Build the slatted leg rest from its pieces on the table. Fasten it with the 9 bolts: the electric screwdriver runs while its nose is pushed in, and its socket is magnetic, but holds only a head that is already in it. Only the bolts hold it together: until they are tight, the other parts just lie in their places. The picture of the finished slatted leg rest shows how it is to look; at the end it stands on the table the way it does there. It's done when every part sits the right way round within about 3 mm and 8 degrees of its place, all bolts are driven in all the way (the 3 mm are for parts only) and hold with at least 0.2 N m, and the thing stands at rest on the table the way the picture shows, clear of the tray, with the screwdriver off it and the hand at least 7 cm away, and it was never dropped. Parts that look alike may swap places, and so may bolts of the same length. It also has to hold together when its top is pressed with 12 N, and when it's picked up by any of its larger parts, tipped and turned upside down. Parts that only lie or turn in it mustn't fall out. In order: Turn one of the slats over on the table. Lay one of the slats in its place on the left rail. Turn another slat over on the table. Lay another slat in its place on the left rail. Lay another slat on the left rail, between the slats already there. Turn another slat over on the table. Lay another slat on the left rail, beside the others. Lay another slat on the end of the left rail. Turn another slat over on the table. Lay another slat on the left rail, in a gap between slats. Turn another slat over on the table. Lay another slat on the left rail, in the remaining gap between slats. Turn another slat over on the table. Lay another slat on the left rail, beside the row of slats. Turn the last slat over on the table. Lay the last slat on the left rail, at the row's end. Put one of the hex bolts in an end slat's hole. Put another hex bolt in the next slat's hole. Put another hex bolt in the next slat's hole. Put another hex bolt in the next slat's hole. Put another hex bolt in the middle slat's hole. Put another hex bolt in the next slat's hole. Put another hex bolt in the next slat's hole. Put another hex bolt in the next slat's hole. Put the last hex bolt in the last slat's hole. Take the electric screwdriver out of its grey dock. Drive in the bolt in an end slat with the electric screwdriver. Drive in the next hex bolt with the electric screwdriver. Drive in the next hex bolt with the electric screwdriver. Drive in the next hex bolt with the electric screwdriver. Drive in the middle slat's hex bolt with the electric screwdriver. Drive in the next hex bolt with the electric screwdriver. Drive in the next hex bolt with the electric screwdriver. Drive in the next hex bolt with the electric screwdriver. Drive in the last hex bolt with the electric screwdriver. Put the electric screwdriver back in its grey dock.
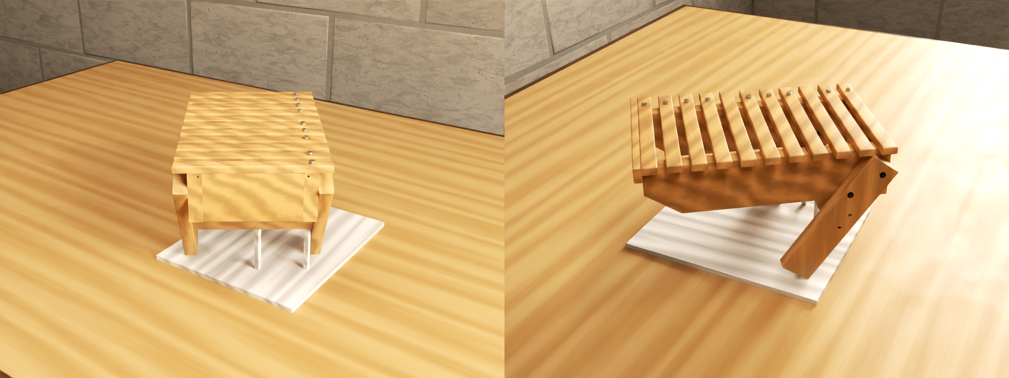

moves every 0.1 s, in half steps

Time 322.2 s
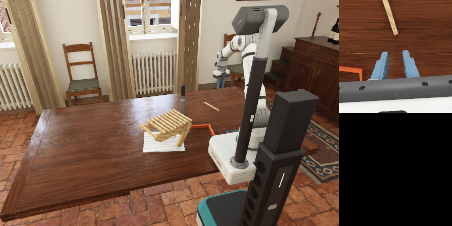C530 R594675635499600492594503534026e605572557

R503516495489536498500
R503514492489538498500
R502514494489538498500
R500510493488536499500
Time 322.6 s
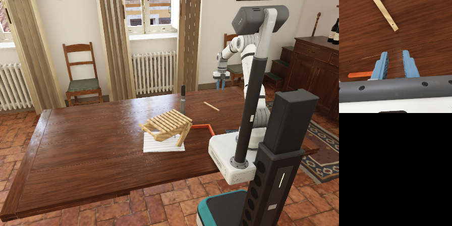C530 R595678634498599485600503506026e605574561

R499512494488536499500
R499512494490536500500
R499510494489538502500
R499508494489538502500
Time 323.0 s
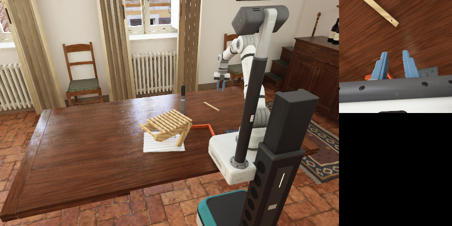C530 R595680633492597478598503479026e606577564

R501508496491536503500
R499506494491536503500
R499506494489536505500
R498506496491538506500
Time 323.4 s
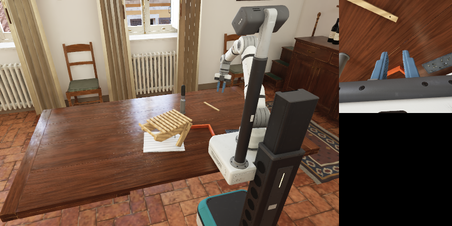C530 R594682632483595474588503453026e608579566

R499504497491538506500
R498502496491536506500
R498502496491536506500
R499502497493536507500
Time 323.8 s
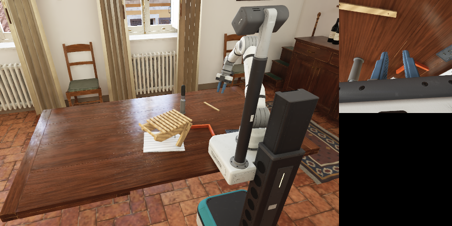C530 R594683631472592474572503431026e611579567

R499500497494538508500
R498500499494538508500
R497498498493536510500
R497498498493536510500
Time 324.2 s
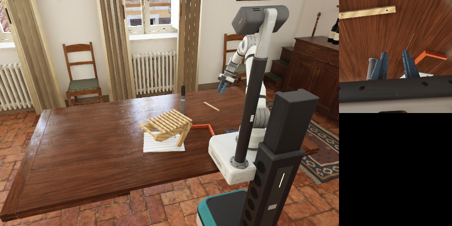C530 R593682631459589480550503414026e614578566

R498498499496536509500
R497500501496536509500
R497502501496538509500
R497504501498538511500
